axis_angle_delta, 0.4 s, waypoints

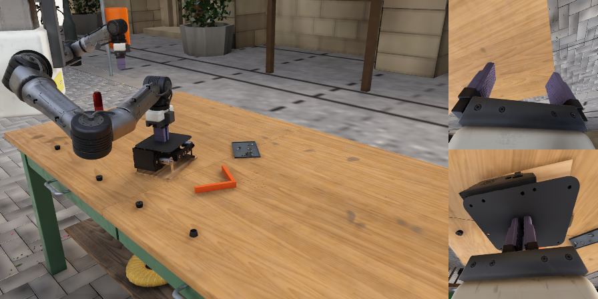R 438 -271 874, 0 0 -100, 60 80 0, 8. L 313 455 994, 0 0 -100, 0 100 0, 94. Base. Camera 371 -1562 1363, 20 90 -39, 97 -22 -2

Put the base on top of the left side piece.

right position: -0.3 0.3 -0.1; rotation: 0.93 -0.07 0.37 0.1; gripper: 0.0
left position: 0.0 0.0 0.0
base: 0.0 0.0 0.0
